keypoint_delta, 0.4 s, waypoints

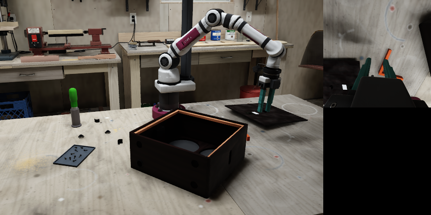R 424 417 1129, -7 100 0, -93 -6 -37, 30. Camera 553, 0 34 94, 100 0 0

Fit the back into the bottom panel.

R572536623498501498500500496
